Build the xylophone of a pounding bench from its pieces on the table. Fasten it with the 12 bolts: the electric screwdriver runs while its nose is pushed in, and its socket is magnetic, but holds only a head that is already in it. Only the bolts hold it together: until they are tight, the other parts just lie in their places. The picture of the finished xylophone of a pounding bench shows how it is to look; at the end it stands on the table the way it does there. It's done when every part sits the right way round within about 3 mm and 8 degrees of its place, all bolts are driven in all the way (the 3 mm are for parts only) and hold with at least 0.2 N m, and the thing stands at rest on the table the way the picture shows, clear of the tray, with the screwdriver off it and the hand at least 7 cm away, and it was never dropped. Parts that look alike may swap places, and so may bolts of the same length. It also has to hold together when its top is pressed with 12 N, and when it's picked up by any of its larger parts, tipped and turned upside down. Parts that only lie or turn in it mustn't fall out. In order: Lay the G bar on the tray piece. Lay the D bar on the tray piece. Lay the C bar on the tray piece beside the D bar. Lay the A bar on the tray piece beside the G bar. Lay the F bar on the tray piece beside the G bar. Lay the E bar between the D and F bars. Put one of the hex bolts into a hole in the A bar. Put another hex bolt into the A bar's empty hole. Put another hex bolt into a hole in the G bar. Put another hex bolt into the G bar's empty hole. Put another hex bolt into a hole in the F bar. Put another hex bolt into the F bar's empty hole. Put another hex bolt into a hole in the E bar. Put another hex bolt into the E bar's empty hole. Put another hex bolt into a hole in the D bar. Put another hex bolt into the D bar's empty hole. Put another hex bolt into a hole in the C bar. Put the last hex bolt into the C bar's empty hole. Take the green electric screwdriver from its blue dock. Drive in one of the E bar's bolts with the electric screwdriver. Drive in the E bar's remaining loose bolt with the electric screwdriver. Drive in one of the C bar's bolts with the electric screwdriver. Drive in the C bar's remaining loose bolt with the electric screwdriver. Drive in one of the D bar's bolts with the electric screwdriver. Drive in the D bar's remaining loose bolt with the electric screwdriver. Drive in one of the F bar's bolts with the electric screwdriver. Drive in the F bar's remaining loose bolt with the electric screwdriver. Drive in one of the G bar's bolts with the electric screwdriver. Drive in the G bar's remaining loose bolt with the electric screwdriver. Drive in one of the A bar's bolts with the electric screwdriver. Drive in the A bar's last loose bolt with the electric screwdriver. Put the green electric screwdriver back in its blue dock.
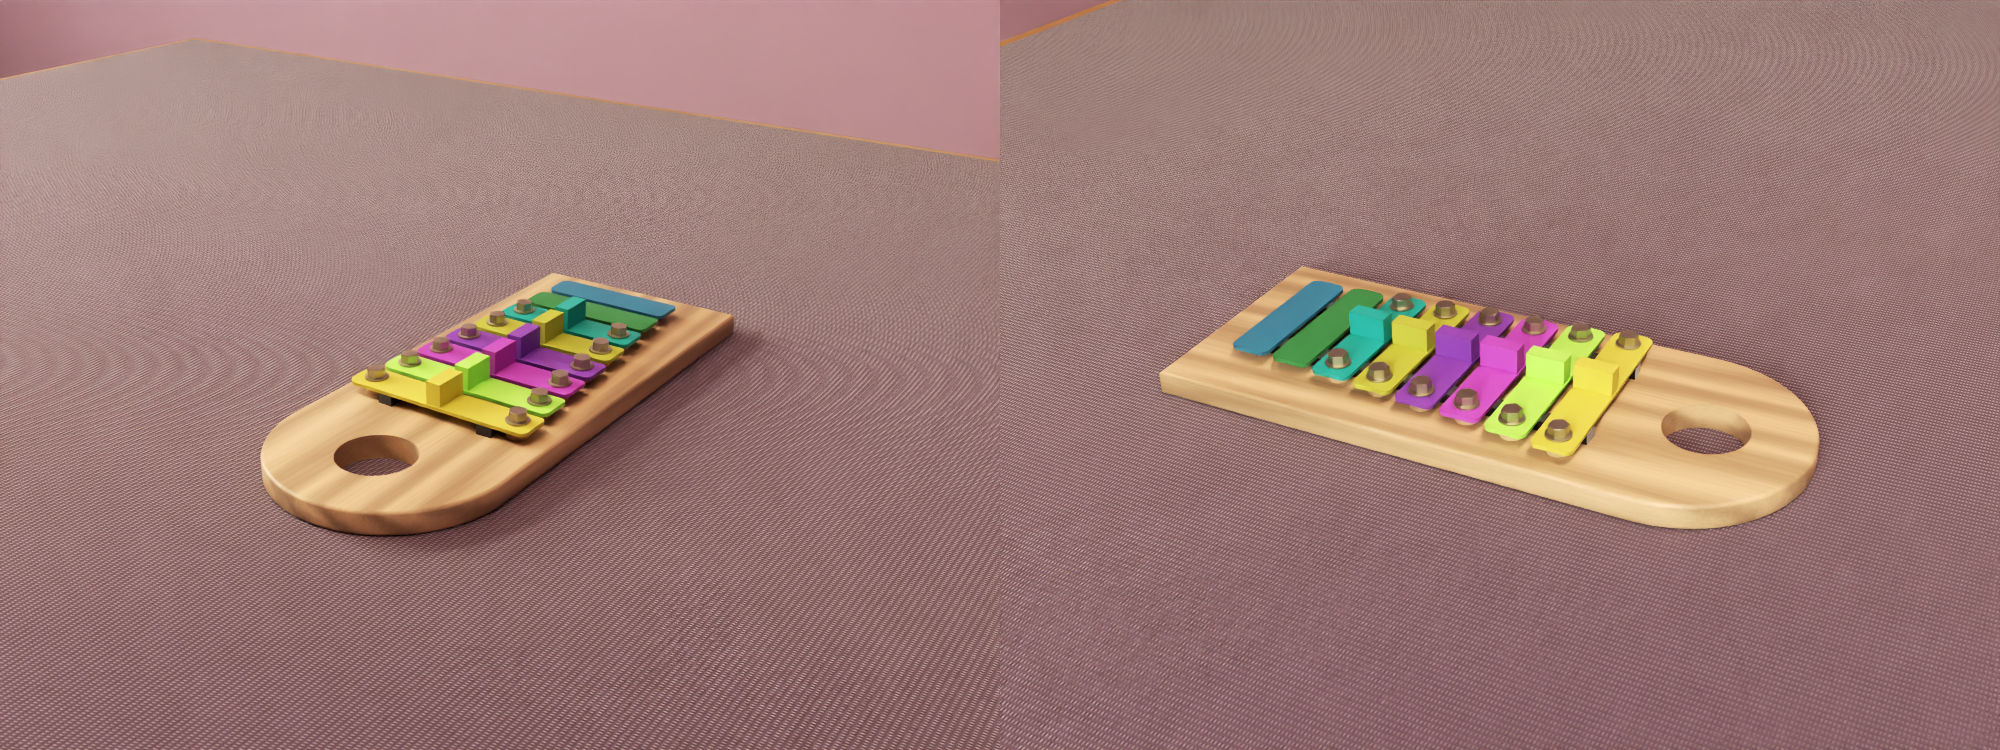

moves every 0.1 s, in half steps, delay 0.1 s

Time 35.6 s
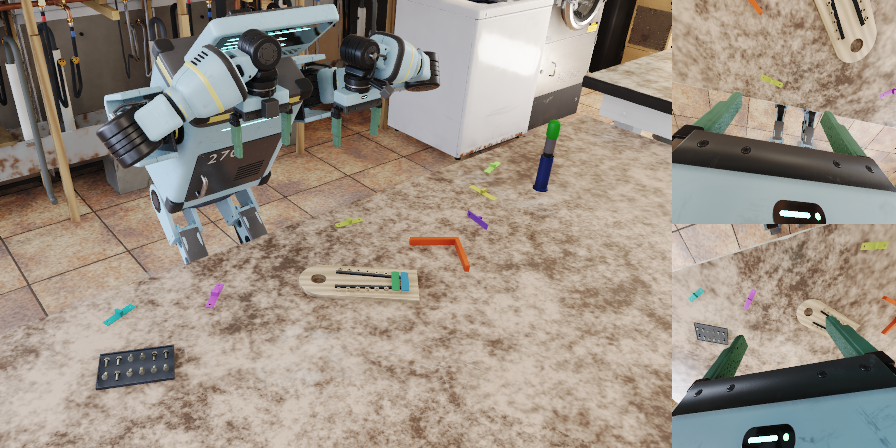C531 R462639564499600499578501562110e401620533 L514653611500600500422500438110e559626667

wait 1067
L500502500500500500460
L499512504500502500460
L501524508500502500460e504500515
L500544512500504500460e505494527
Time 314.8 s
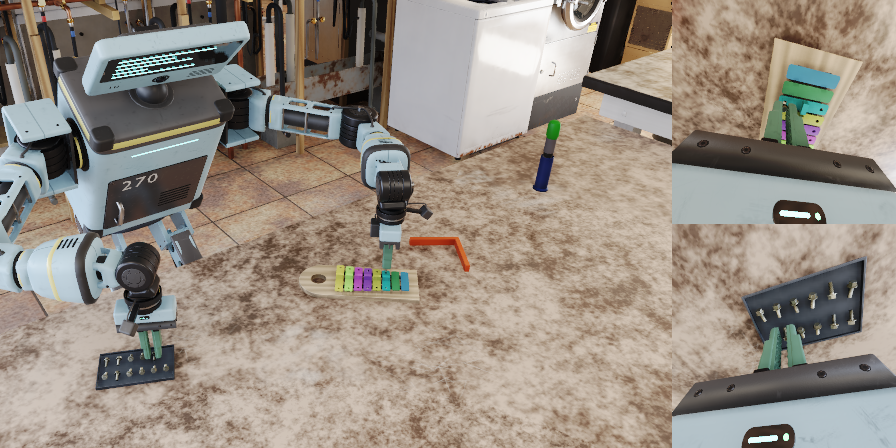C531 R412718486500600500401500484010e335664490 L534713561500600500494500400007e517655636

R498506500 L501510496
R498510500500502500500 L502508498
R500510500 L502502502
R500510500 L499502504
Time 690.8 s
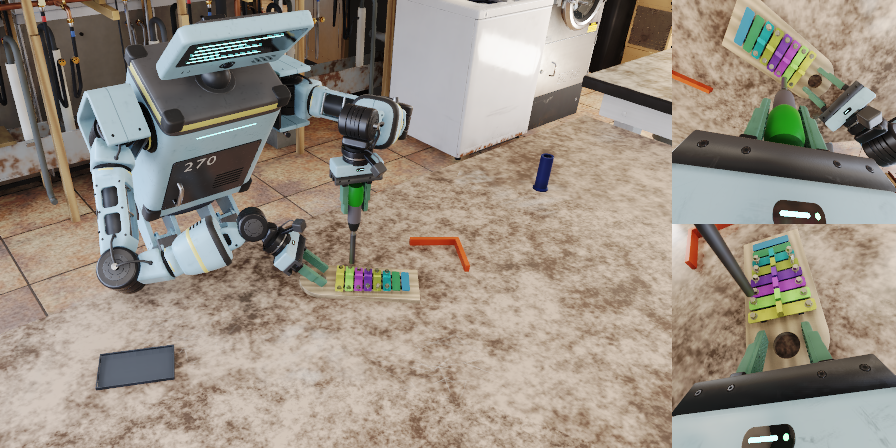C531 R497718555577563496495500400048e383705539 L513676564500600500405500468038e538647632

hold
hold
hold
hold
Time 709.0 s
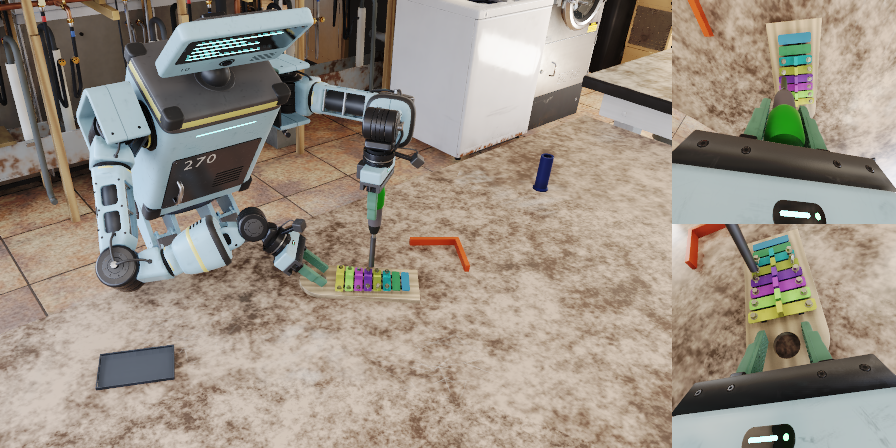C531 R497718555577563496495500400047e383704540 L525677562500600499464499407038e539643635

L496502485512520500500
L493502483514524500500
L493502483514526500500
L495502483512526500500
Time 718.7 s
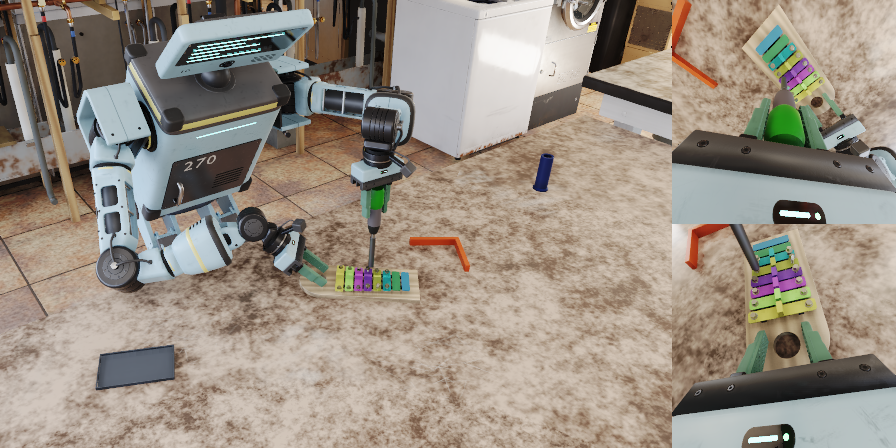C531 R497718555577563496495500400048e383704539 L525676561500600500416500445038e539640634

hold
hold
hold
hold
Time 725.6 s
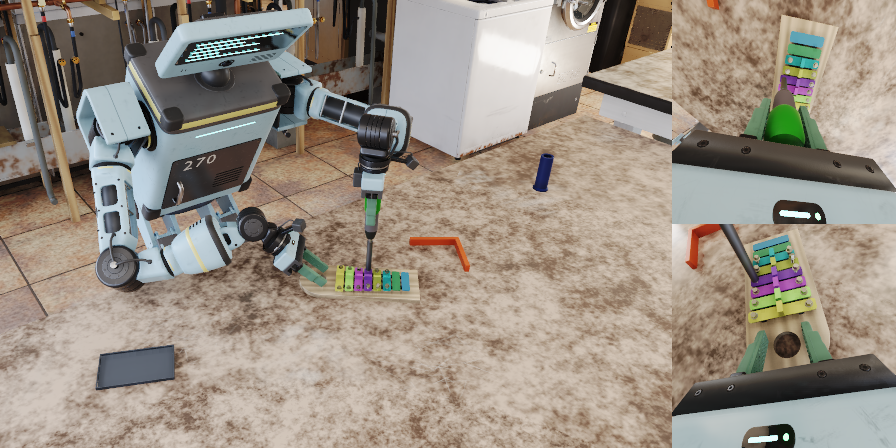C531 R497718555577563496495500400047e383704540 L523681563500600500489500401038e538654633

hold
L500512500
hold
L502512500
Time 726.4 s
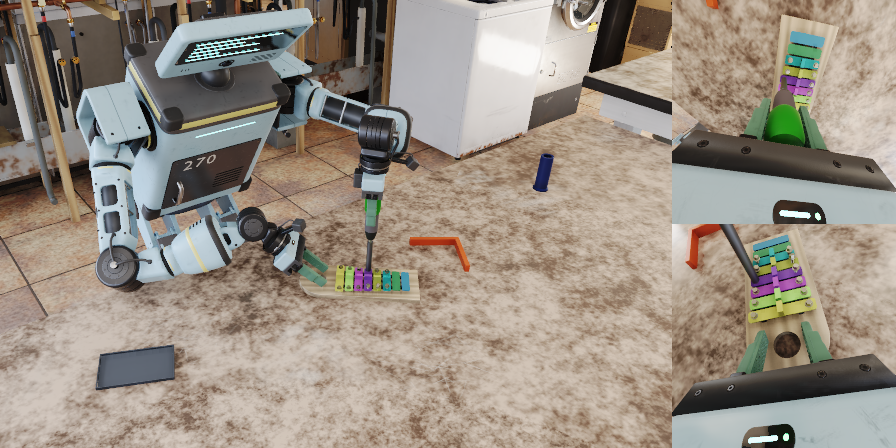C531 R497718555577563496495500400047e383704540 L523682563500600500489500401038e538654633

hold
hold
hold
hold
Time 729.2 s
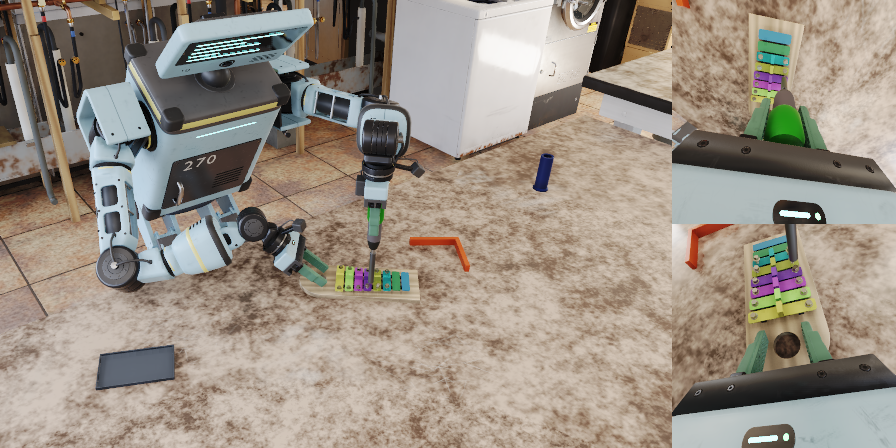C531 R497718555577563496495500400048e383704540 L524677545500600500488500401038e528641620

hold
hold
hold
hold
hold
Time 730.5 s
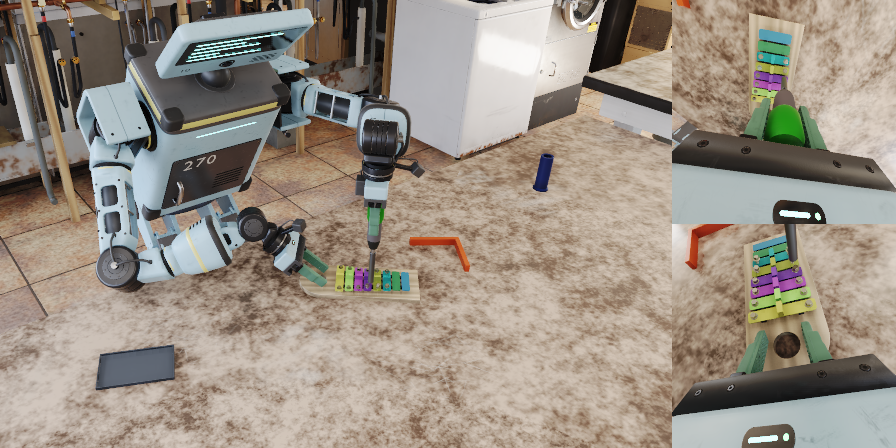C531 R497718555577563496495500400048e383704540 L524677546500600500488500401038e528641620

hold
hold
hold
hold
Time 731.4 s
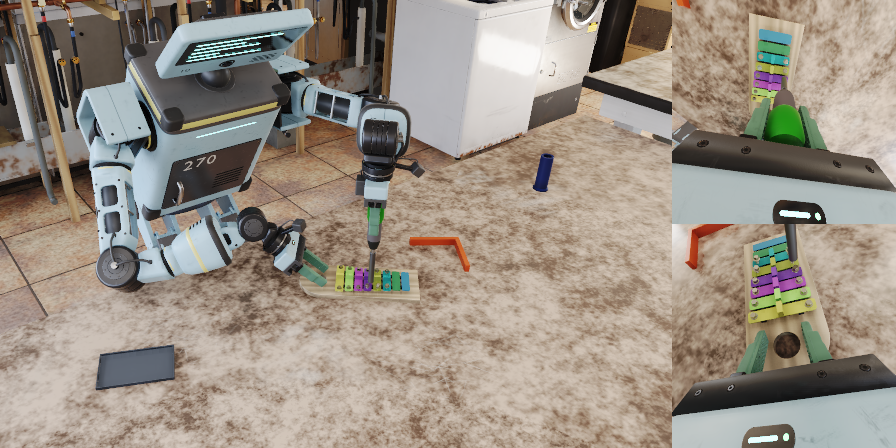C531 R497718555577563496495500400048e383704540 L524677546500600500488500401038e528641620

hold
hold
hold
hold
hold
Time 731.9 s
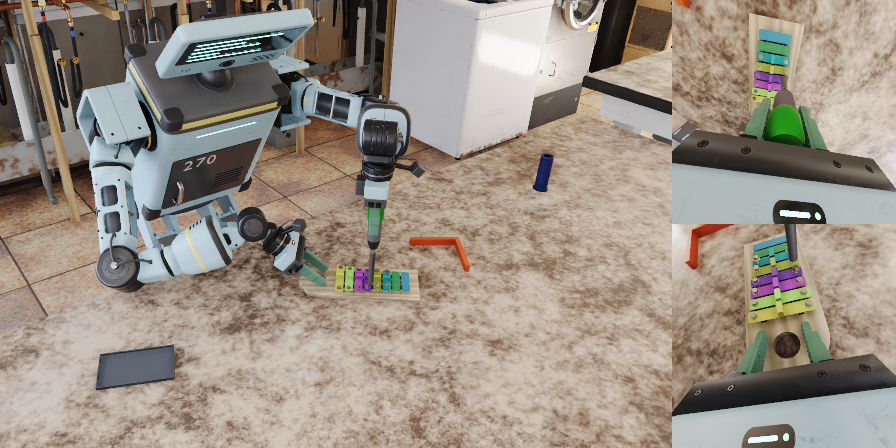C531 R497718555577563496495500400048e383704540 L524677546500600500488500401038e528641620

hold
hold
hold
hold
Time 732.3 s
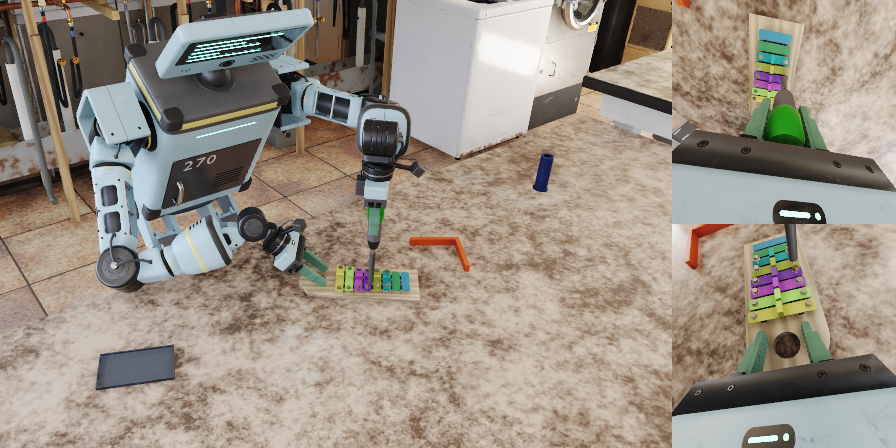C531 R497718555577563496495500400048e383704540 L524677546500600500488500401038e528641620

hold
hold
hold
hold
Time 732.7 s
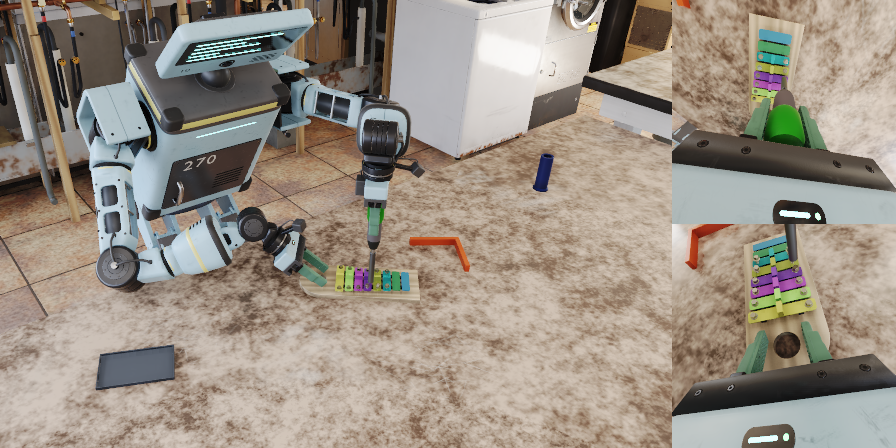C531 R497718555577563496495500400048e383704540 L524677546500600500488500401038e528641620

hold
L498500500500502500500
L492500501499508496500
L487502502499516492500
L483502503499518492500
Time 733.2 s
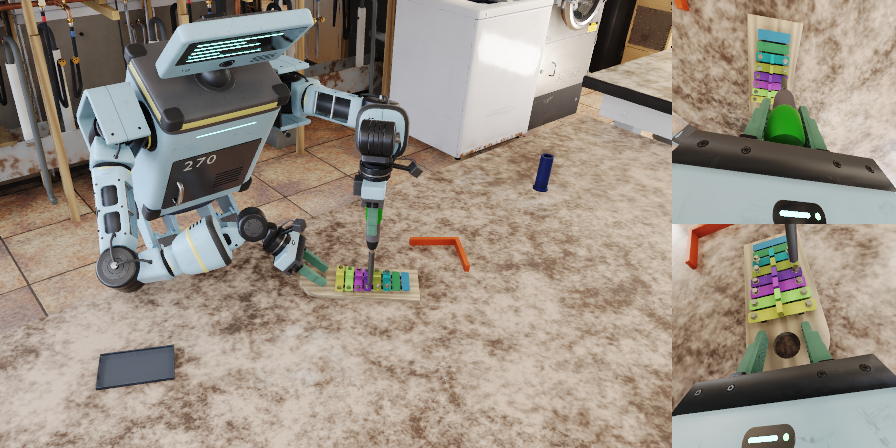C531 R497718555577563496495500400047e383704540 L522677546503600500482500402038e528642620

L483502503499518492500
L484504501499520492500
L486504502499518494500
L492504501
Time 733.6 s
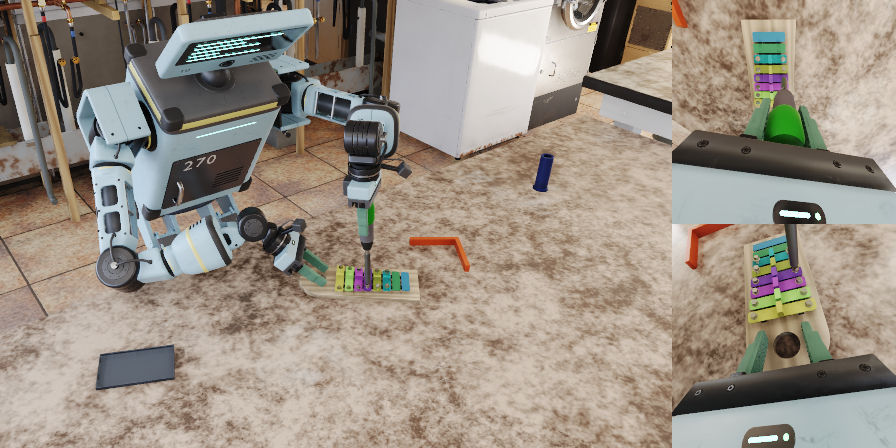C531 R497718555577563496495500400048e383704540 L519678546509600498469501405038e529642621

L498504500
L500504500
L500504500500504500500
L500506500502516500500
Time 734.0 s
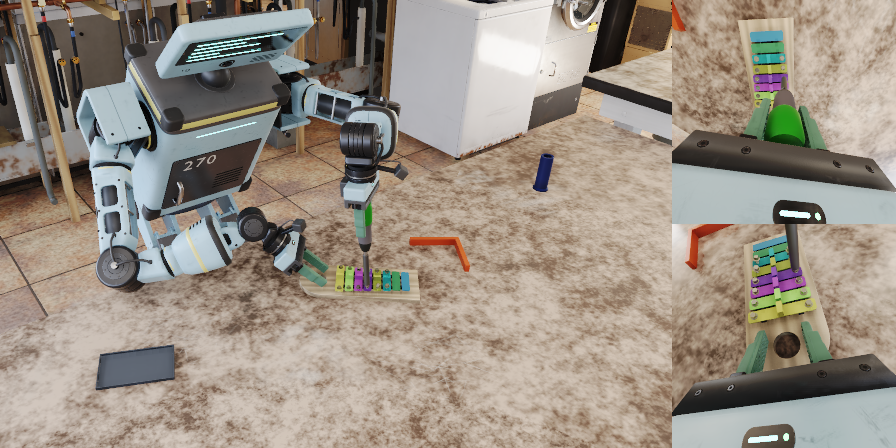C531 R497718555577563496495500400048e383704540 L518679546509600498467501406038e529643621

L502504500504528501500
L500502500504532501500
L500502500502528500500
L500502500502516500500
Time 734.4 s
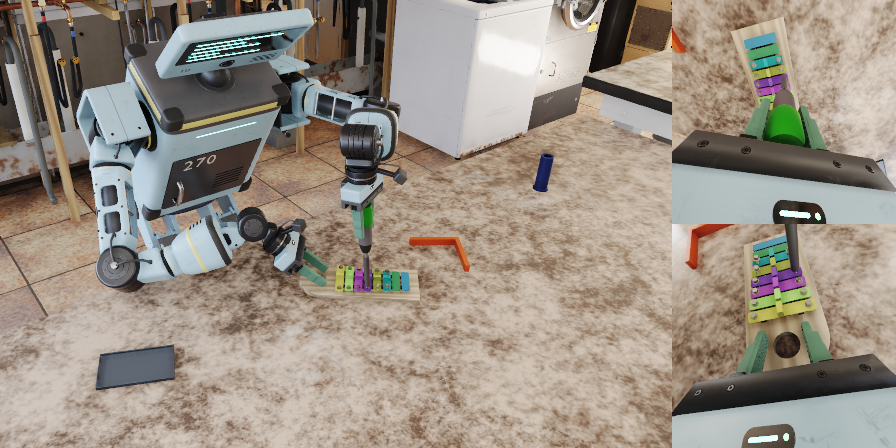C531 R497718555577563496495500400047e383704540 L519680546509600498448503415038e529643621

hold
hold
hold
Le486562485
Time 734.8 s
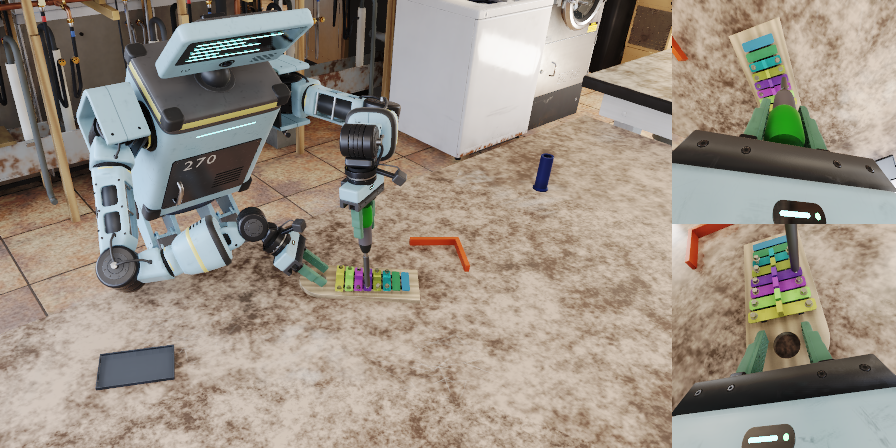C531 R497718555577563496495500400048e383704540 L519680546509600498446503416038e529643621

hold
hold
hold
L502502498502500502500
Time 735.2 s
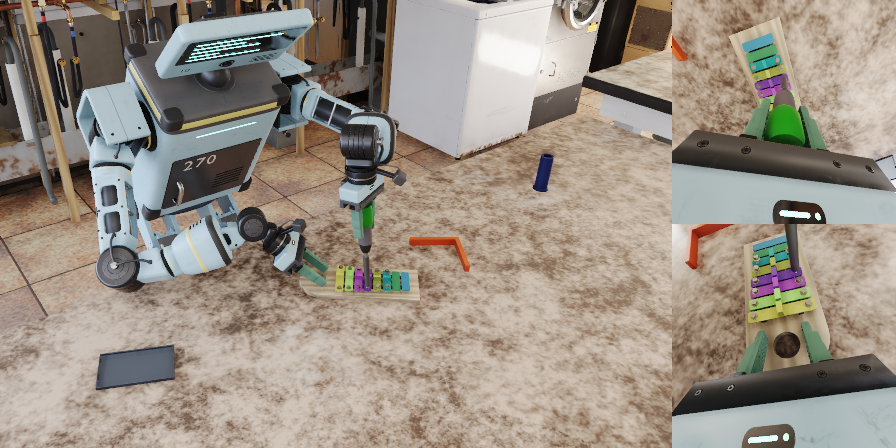C531 R497718555577563496495500400047e383704540 L519680546509600498446503416038e528651619

L511502498503500509500
L517504497502500513500
L519504497502500513500
L515506496503500509500
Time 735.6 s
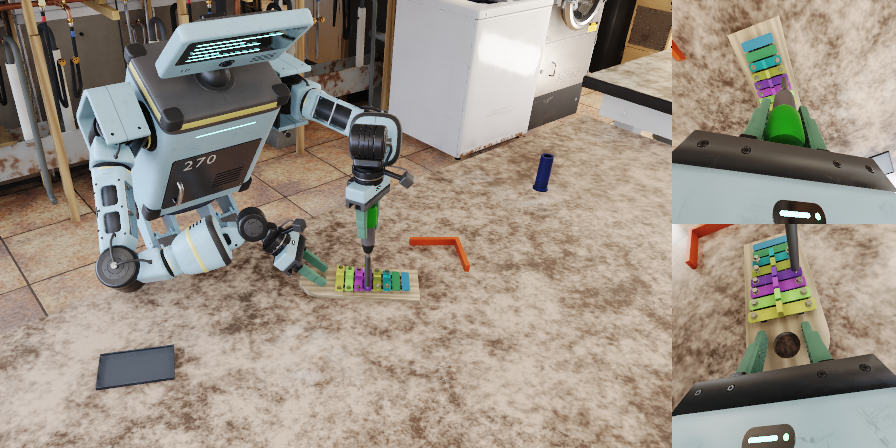C531 R497718555577563496495500400047e383704540 L521680546502600499446500416038e527650619

L509512497
L502514498
hold
L502512498
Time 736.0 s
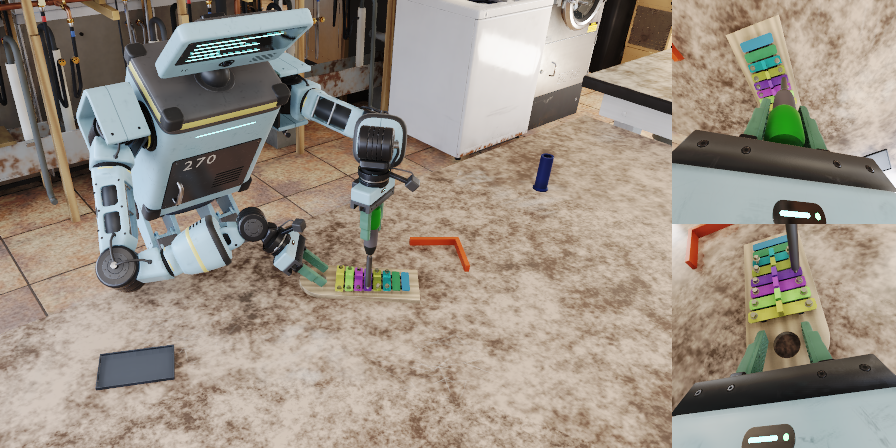C531 R497718555577563496495500400047e383704540 L522681546500600499446500416038e527651619

hold
hold
hold
L502512500
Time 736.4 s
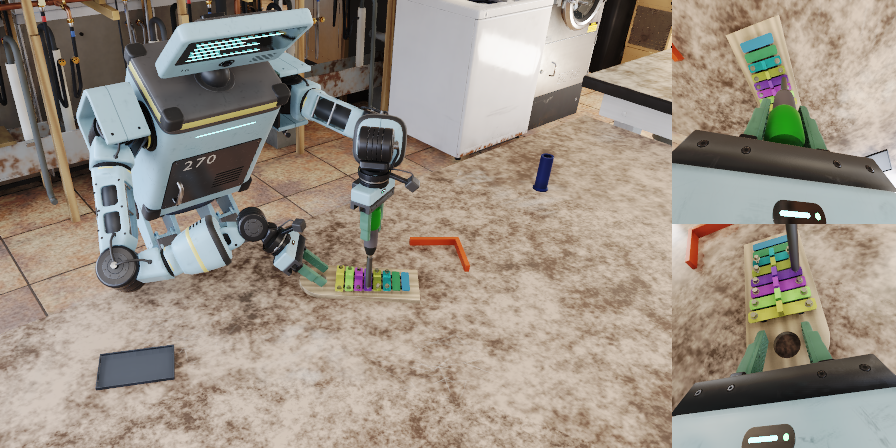C531 R497718555577563496495500400047e383704540 L522681546500600500446500416038e527651619

hold
hold
hold
L502512498
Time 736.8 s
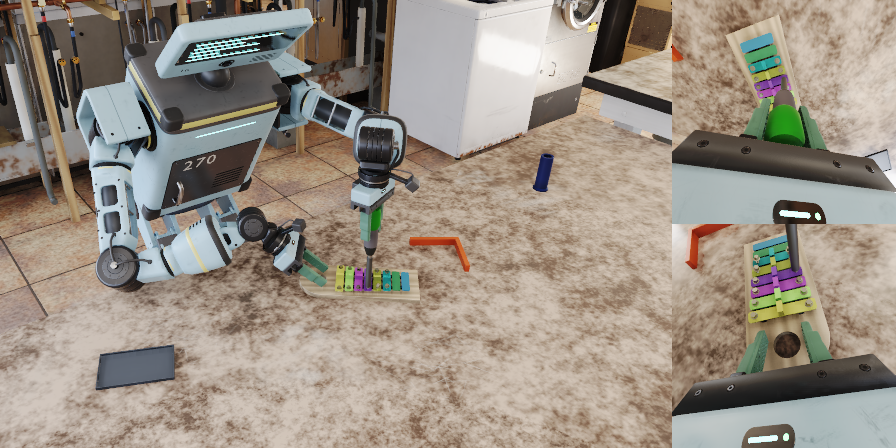C531 R497718555577563496495500400048e383704540 L522681546500600499446500416038e527651619

hold
hold
hold
L500512498
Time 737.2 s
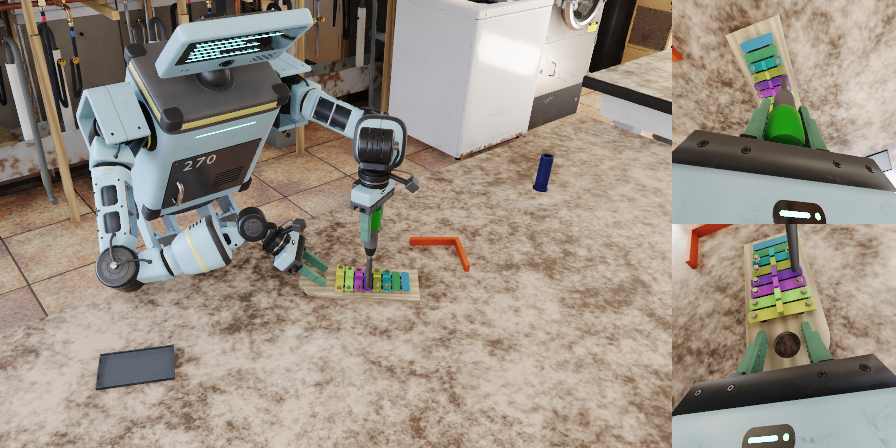C531 R497718555577563496495500400048e383704540 L522681546500600499446500416038e527651619

hold
L502512498
hold
hold
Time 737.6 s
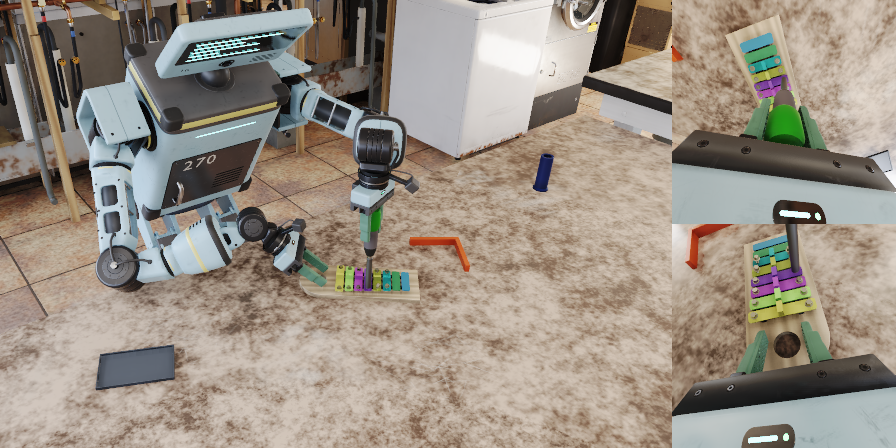C531 R497718555577563496495500400047e383704540 L522682546500600500446500416038e527651619

L502512498
hold
hold
hold
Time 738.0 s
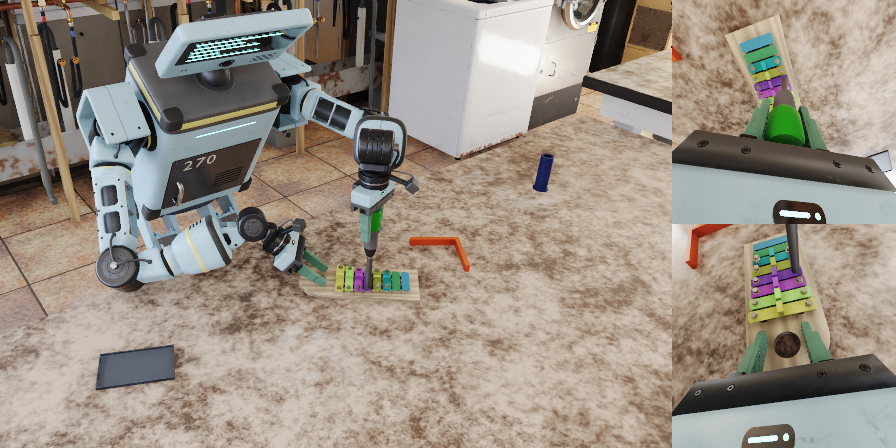C531 R497718555577563496495500400048e383704540 L522682546500600500446500416038e527651619

L500512500500500500500
hold
hold
hold
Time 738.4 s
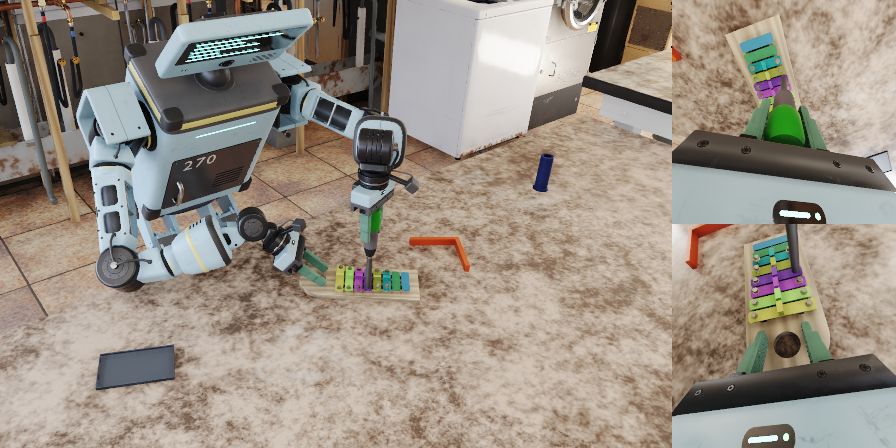C531 R497718555577563496495500400047e383704540 L522682546501600499446500416038e527652619

Le476554484
hold
hold
hold
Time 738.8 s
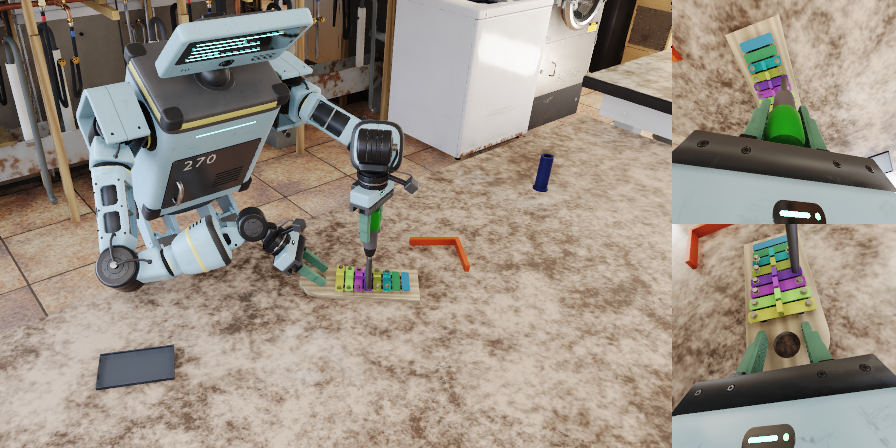C531 R497718555577563496495500400047e383704540 L522682546501600500446500416038e524658617

L502506498
L502500498
L502490498e504486501
L502482498
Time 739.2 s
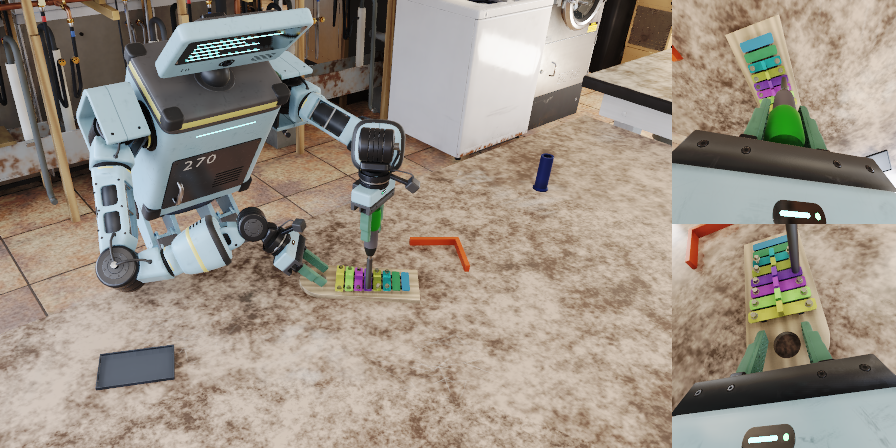C531 R497718555577563496495500400048e383704540 L522681546500600500446500416038e525656617

L512476500e506470503
L522474500e509460506
L533486498e511462508
L539496497e507470505
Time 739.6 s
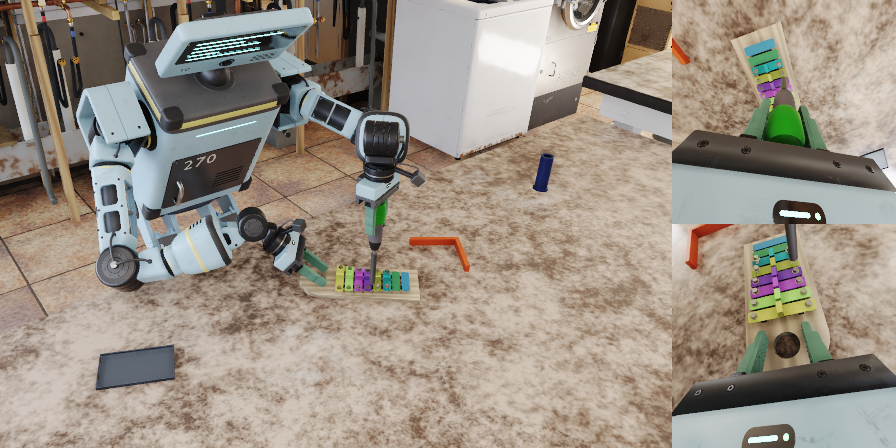C531 R497718555577563496495500400047e383704540 L526678546500600500446500416038e526650618

L527496495
L513498498
hold
L500498500
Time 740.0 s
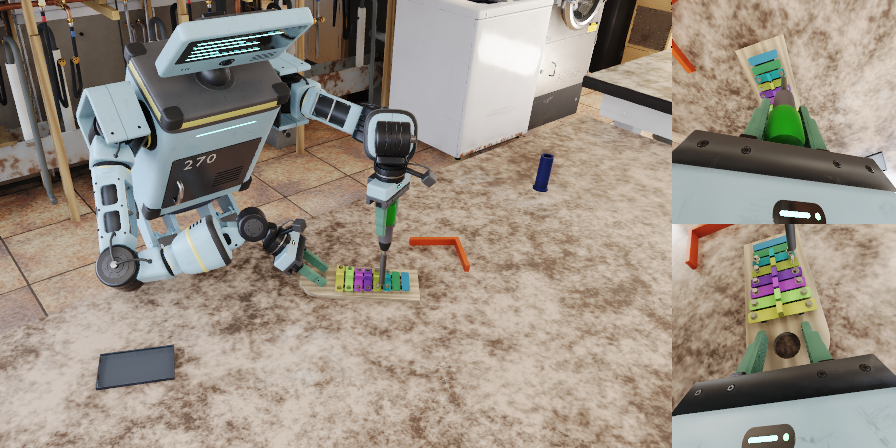C531 R497718555577563496495500400047e383704540 L530677545500600500446500416038e527648618

hold
hold
hold
hold
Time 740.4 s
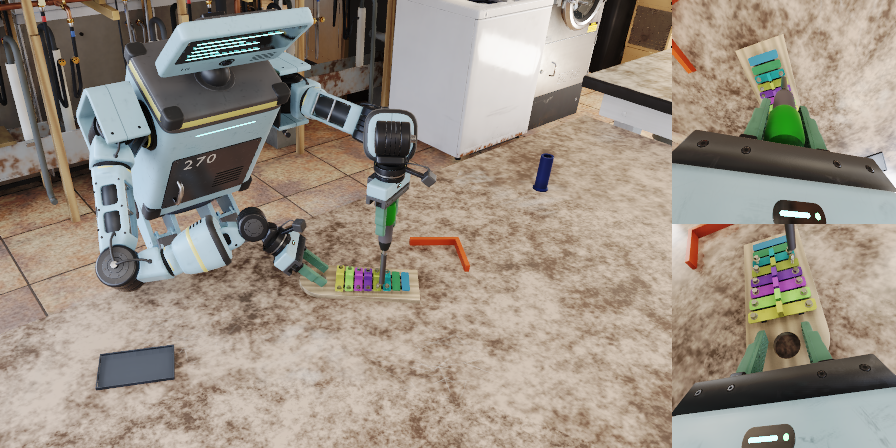C531 R497718555577563496495500400047e383704540 L530677545500600500446500416038e527648618

hold
hold
hold
hold
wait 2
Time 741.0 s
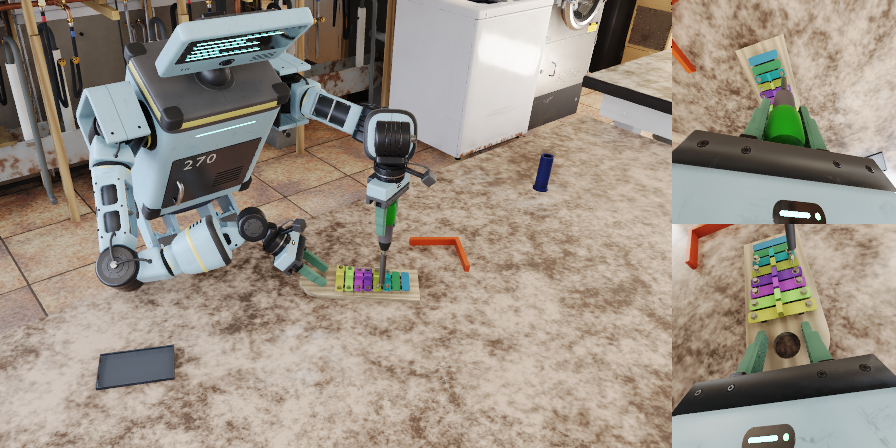C531 R497718555577563496495500400047e383704540 L530677545500600500446500416038e526648618

hold
hold
hold
hold
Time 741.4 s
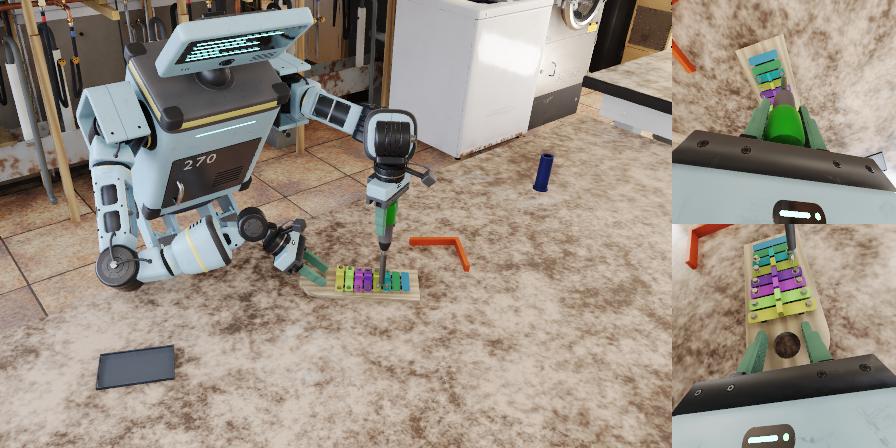C531 R497718555577563496495500400047e383704540 L530677545500600500446500416038e526648618

hold
hold
hold
hold
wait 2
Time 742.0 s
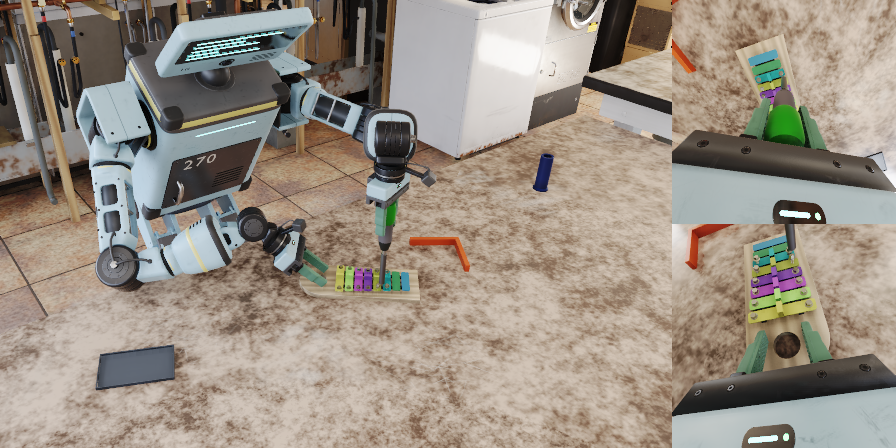C531 R497718555577563496495500400047e383704540 L530677545500600500446500416038e526648618

hold
hold
hold
hold
hold
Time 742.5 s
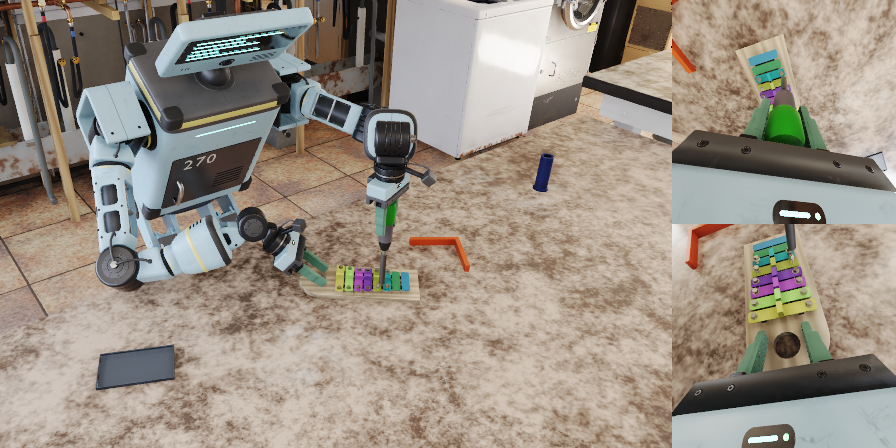C531 R497718555577563496495500400047e383704540 L530677545500600500446500416038e526648618

hold
hold
hold
hold
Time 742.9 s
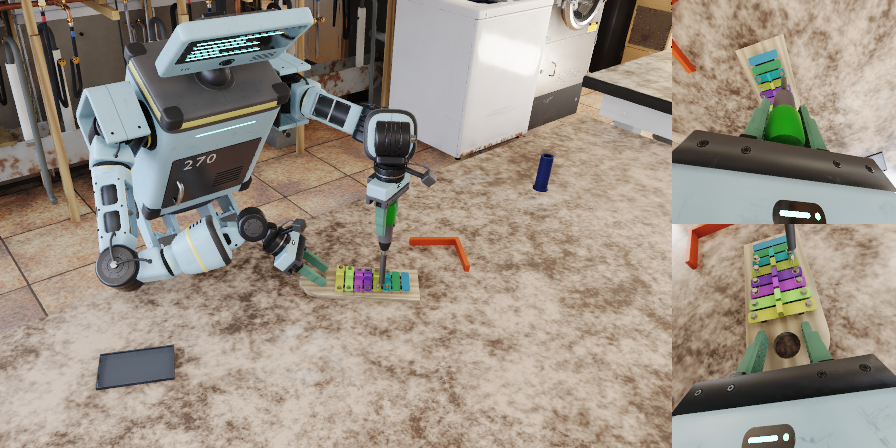C531 R497718555577563496495500400047e383704540 L530677545500600500446500416038e526648618

hold
hold
hold
hold
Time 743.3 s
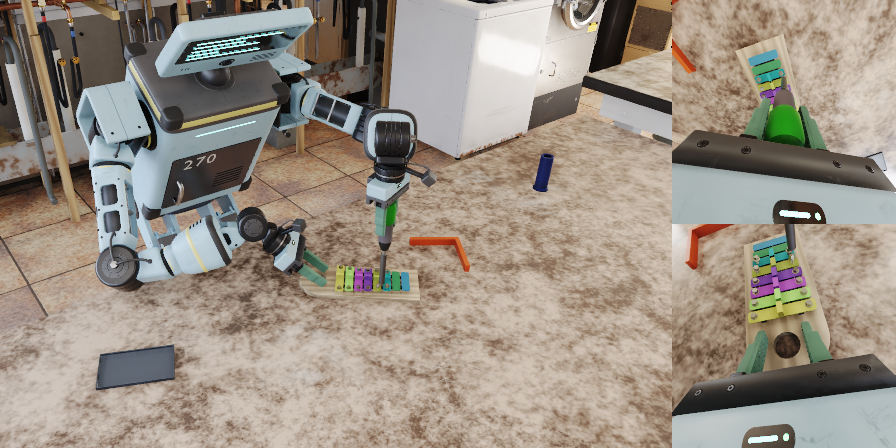C531 R497718555577563496495500400047e383704540 L530677545500600500446500416038e526648618

hold
hold
hold
hold
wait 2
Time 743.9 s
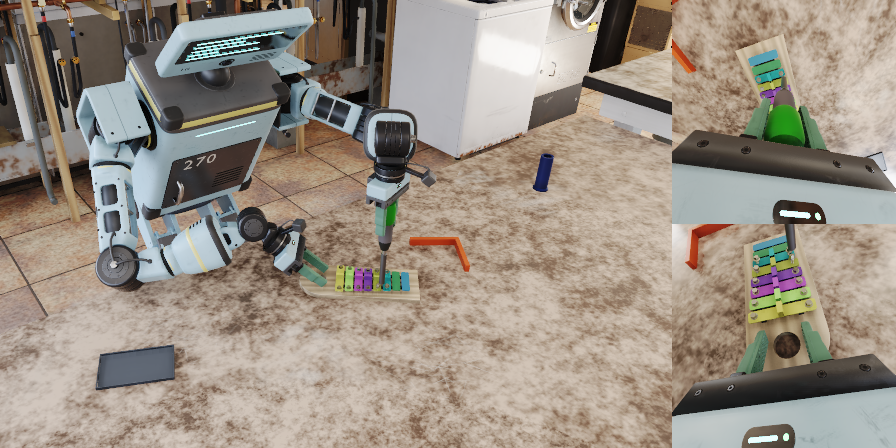C531 R497718555577563496495500400047e383704540 L530677545500600500446500416038e526648618

L506500499501506504500
L513502498502516513500
L517502497501522518500
L519502495501524518500
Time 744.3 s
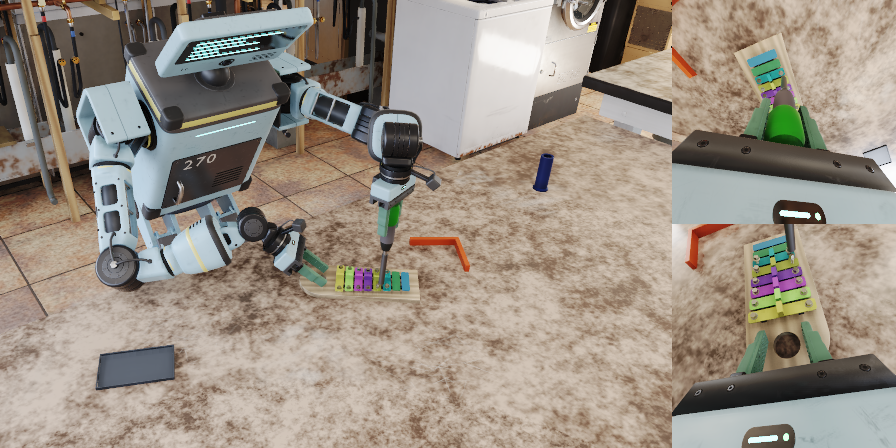C531 R497718555577563496495500400047e383704540 L532678545492600501439496421038e525647617

L519502495501526516500
L519504495501526516500
L513504498500518514500
L506504499499508506500
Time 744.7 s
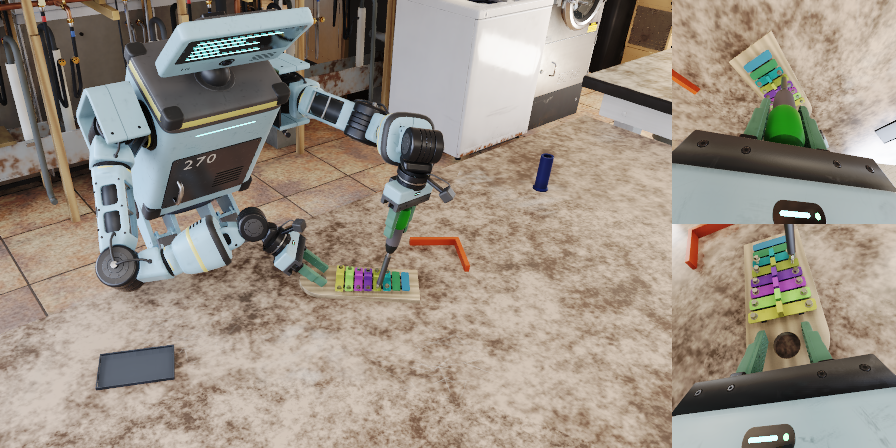C531 R497718555577563496495500400048e383704540 L536679544480598504427488433038e520642612

L502504500
L498506500
L498506500500508500500
L500508500498520502500
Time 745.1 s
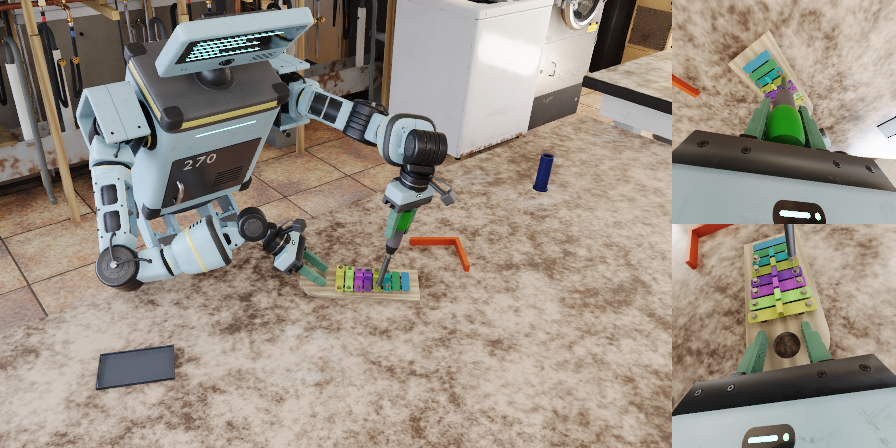C531 R497718555577563496495500400047e383704540 L536679544480598504425487435038e520643612

L500508498494530501500
L500508498494532499500
L500508498496524499500
hold
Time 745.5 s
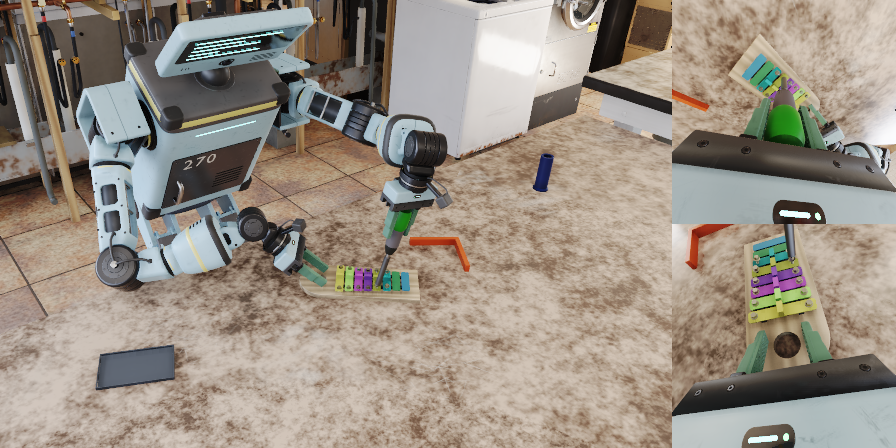C531 R497718555577563496495500400048e383704540 L535680544480598504413484452038e520643612

hold
hold
hold
Le497526495
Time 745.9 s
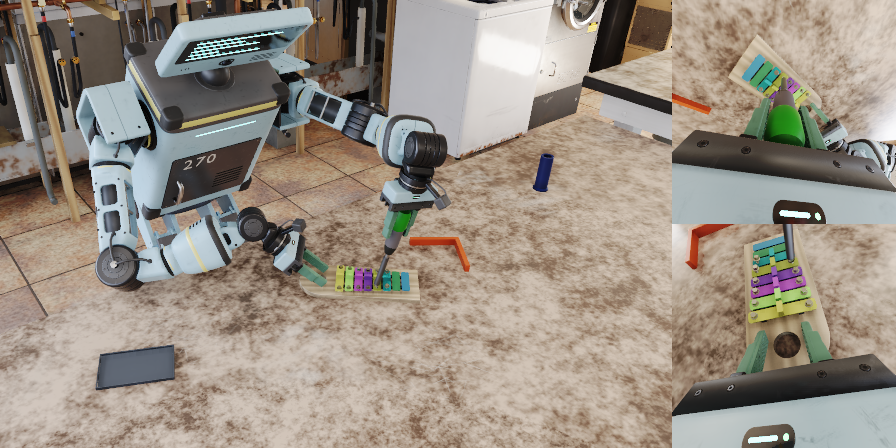C531 R497718555577563496495500400048e383704540 L535680544479598505413484453038e520643612

Re504504499
hold
L504500499
L502502498
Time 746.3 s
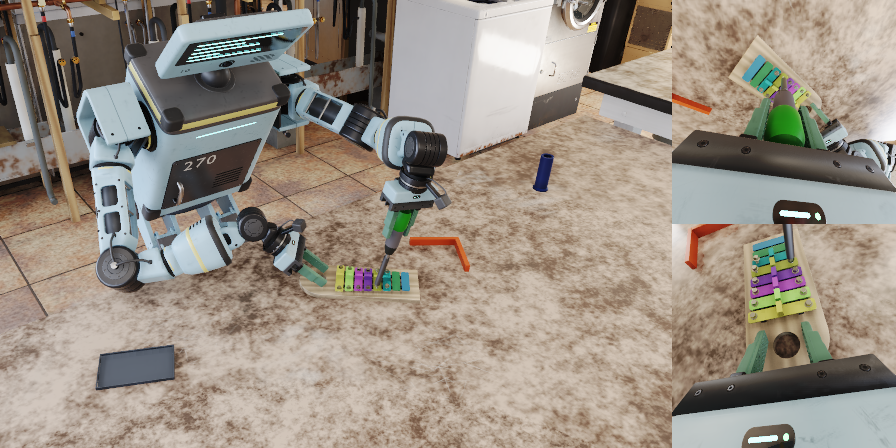C531 R497718555577563496495500400047e383704539 L535680544479598505413484453038e519645611

L502494498499500496500
L500486498499500494500
L496480499497500491500
L486482500496500485500
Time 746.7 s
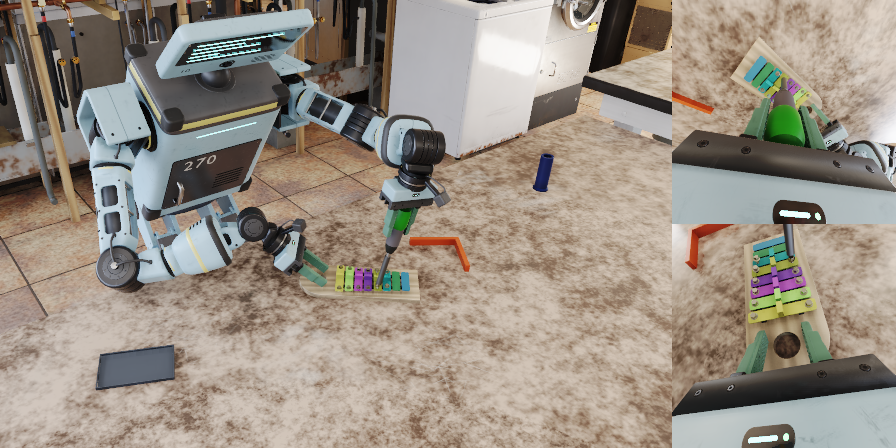C531 R498718555577563496495500400048e383704539 L535678544483599504412487453038e520645612

L478490500496500479500e526520523
L473496501496500479500e525512523
L477498502497498483500
L488498500497500491500e508498510
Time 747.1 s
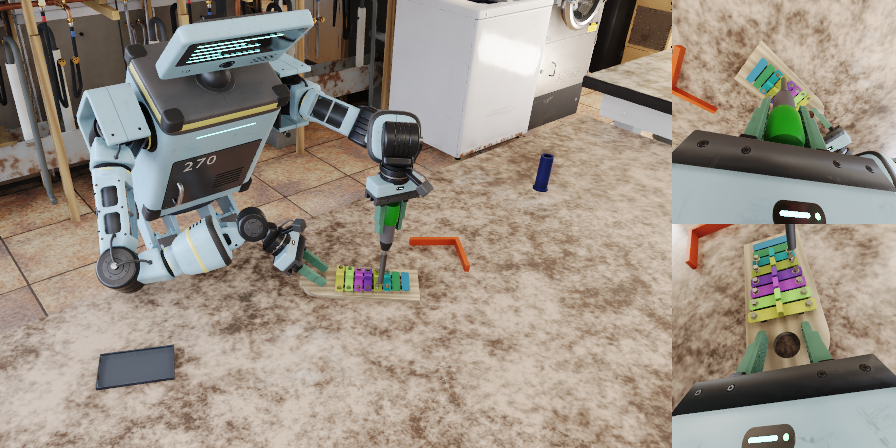C531 R497718555577563496495500400048e383704540 L530676544499600500412499453038e525648616

hold
L502496500500500500500
hold
hold
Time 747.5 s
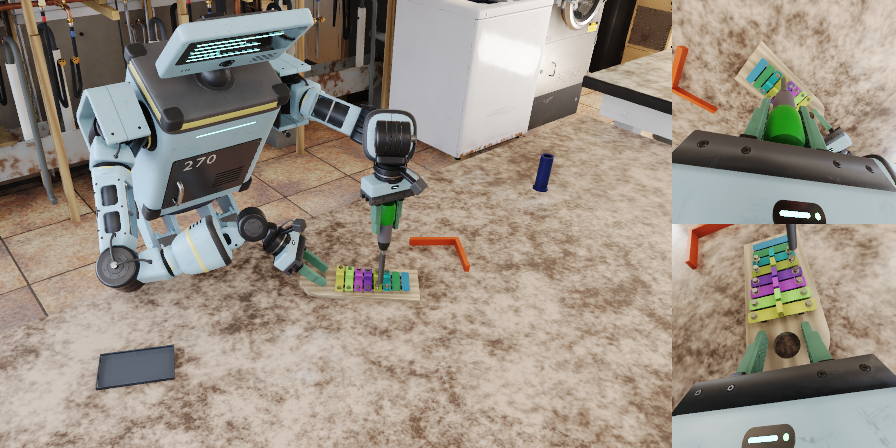C531 R497718555577563496495500400048e383704540 L530676544500600500412500453038e525648617

hold
hold
hold
hold
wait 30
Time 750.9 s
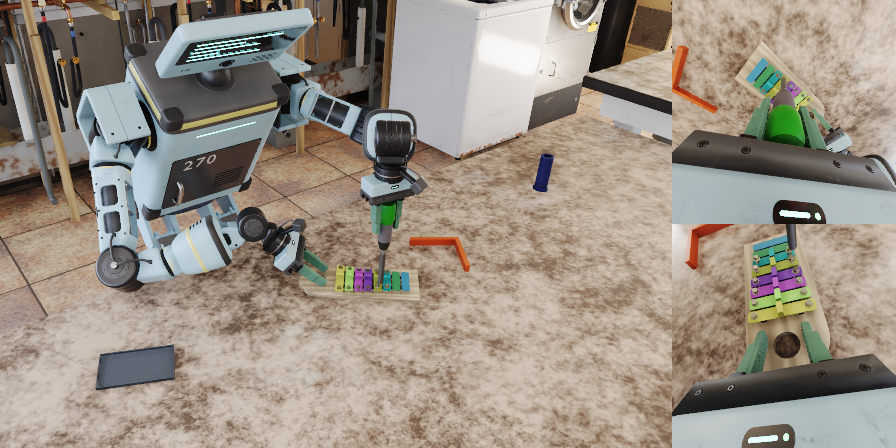C531 R497718555577563496495500400048e383704540 L530676544500600500412500453038e525648617

hold
hold
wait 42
L498500500
L491502505497500495500
